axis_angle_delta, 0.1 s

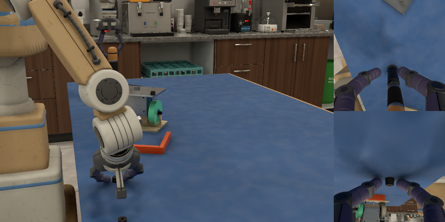R 258 -434 774, 6 70 -72, -100 9 0, 22, tips 0 -20 145, 0 19 146. L 359 349 956, 1 0 -100, 98 -17 1, 26, tips 0 22 146, 0 -21 147. Base. Camera 167 -1175 1139, 26 93 -27, 96 -27 0

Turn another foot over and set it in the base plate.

right position: 0.0 0.0 -0.1; rotation: -0.86 0.48 -0.19 0.2; gripper: 3.5; thumb: 0.0 -0.6 0.0; index: 0.0 0.7 0.0
left position: 0.0 0.0 0.0; rotation: 0.74 -0.55 0.39 0.2; gripper: 2.7; index: 0.0 0.0 0.0
base: 0.0 0.0 0.0
